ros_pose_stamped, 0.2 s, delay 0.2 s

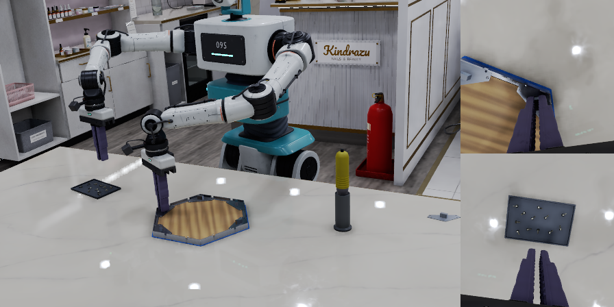R 512 -232 103, 0 0 -100, 5 -100 0, 8. L 543 112 26, 0 0 -100, -22 -97 0, 7. Base. Camera 1464 1359 721, -66 -68 -34, -70 71 -7
right_pose: {position: {x: 0.5118, y: -0.2321, z: 0.1029}, orientation: {x: -1.000, y: -0.025, z: -0.001, w: 0.002}}
right_gripper: {position: 0.0081}
left_pose: {position: {x: 0.5430, y: 0.1124, z: 0.0264}, orientation: {x: -0.994, y: 0.112, z: 0.000, w: 0.001}}
left_gripper: {position: 0.0066}
base: {forward: 0.0000, left: 0.0000, turn_left: 0.000}

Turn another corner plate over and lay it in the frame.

right_pose: {position: {x: 0.5120, y: -0.2321, z: 0.1028}, orientation: {x: -1.000, y: -0.025, z: -0.001, w: 0.002}}
right_gripper: {position: 0.0090}
left_pose: {position: {x: 0.5430, y: 0.1125, z: 0.0254}, orientation: {x: -0.994, y: 0.112, z: 0.000, w: 0.001}}
left_gripper: {position: 0.0216}
base: {forward: -0.0002, left: 0.0000, turn_left: 0.000}
